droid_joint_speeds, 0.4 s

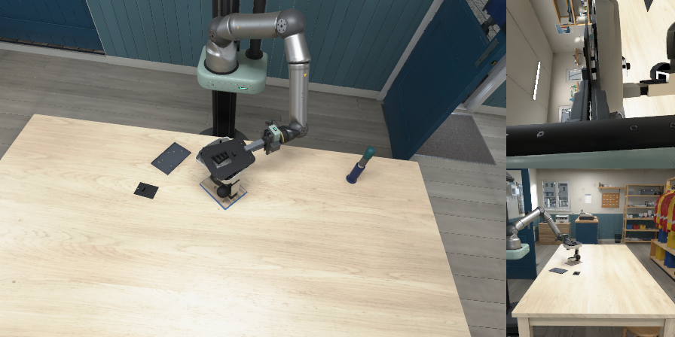R joints -52 57 -16 97 -74 82 60, 567 164 974, 55 -83 -3, -2 2 -100, 3. Torso joints 548. Base. Camera 1219 150 1788, -57 4 -82, -7 99 9

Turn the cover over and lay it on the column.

[0.00, 0.03, 0.00, -0.01, 0.00, 0.00, 0.01, 1.00, 0.000, 0.000, 0.000, 0.000]
